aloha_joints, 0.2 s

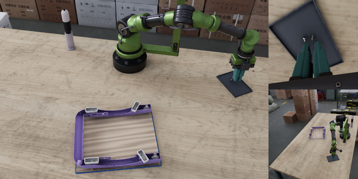R joints -56 57 49 78 -68 77 74, 56 513 38, 3 0 -100, -27 96 -1, 10. Camera 1114 230 961, -69 -13 -71, -18 98 0
[-0.982, 0.994, 0.854, 1.359, -1.192, 1.350, 1.293, 0.10]

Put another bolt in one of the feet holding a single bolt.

[-0.980, 1.009, 0.853, 1.366, -1.195, 1.324, 1.304, 0.10]
